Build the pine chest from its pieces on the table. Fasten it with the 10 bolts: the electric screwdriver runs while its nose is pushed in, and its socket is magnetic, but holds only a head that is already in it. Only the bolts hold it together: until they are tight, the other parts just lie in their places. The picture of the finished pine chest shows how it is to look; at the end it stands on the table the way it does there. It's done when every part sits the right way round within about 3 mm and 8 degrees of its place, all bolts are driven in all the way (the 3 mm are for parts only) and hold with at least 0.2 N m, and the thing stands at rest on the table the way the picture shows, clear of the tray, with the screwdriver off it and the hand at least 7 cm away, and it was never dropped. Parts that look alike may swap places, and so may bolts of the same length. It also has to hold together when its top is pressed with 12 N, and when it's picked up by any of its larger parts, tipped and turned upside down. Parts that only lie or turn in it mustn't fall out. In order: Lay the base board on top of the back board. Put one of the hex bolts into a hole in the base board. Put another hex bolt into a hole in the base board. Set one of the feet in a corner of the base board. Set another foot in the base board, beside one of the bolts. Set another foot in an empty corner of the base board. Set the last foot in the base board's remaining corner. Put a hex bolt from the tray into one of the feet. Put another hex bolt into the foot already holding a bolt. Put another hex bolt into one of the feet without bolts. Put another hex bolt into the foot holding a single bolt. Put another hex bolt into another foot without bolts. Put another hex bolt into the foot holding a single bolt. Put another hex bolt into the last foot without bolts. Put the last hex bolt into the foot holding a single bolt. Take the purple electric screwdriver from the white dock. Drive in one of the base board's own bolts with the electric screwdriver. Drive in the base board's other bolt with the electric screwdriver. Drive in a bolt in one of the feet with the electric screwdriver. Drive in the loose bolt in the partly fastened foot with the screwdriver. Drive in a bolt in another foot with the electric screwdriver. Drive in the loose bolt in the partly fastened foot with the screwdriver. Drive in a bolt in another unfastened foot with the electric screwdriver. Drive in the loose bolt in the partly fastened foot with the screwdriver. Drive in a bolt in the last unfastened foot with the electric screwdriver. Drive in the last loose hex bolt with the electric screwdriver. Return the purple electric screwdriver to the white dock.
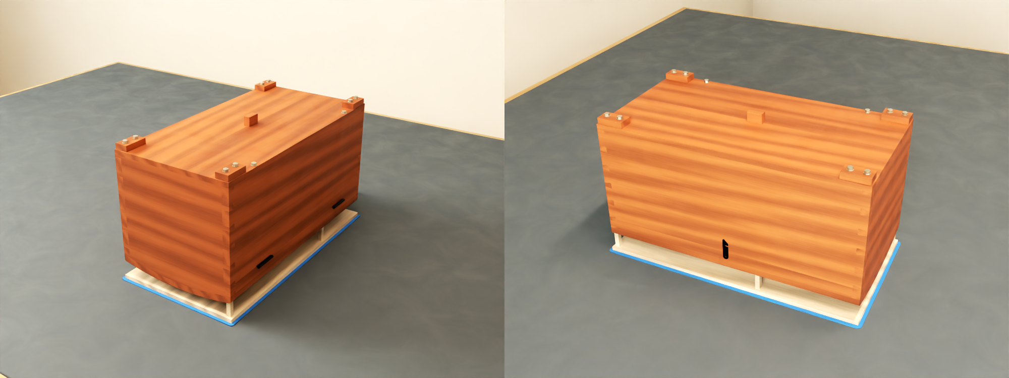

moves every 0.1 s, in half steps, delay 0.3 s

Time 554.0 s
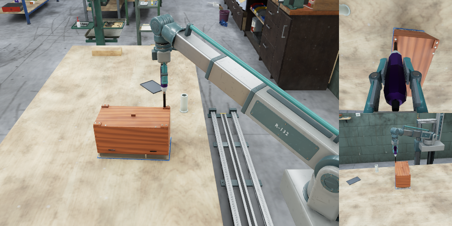C533 R494648541500600498511498401029e508597523

R517494501
R515496500
hold
hold
hold
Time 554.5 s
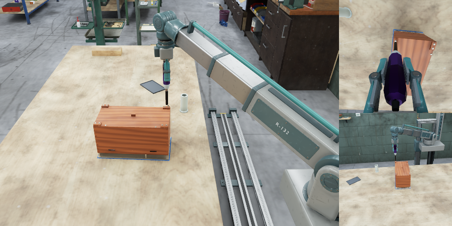C533 R497645541500600498511498401029e511595523

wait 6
R500500500
R500506500
R502510499
R502514499
R502514499
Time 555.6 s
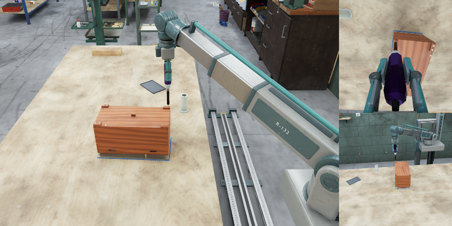C533 R498645541500600498511498401029e512595523

R500514500
R500516500
R500512500
hold
hold
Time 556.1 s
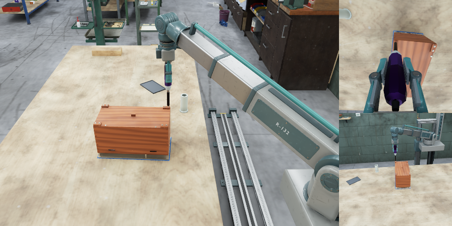C533 R499647541500600498511498401029e512596523

R502508499
hold
R502510499
hold
hold
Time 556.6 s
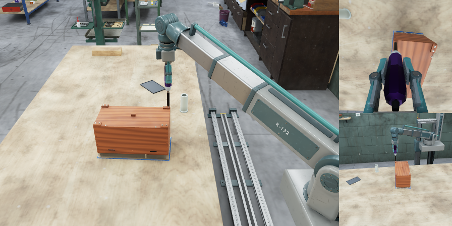C533 R499648541500600498511498401029e512597523

R500510500
hold
hold
R500510500
hold
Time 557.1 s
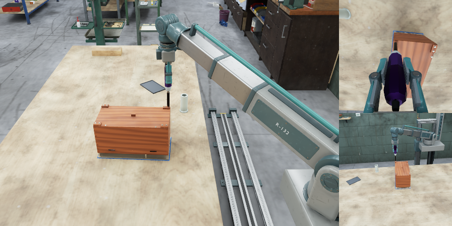C533 R499648541500600498511498401029e512597522

R500510500
hold
R502510499
hold
R500510500
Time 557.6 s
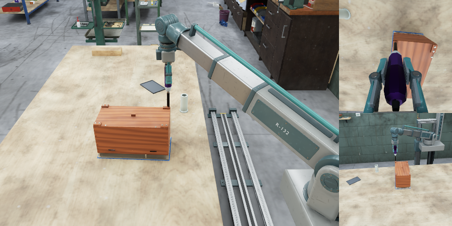C533 R499648541500600498511498401029e512598523

R500510500
hold
R500510500
hold
R500512500
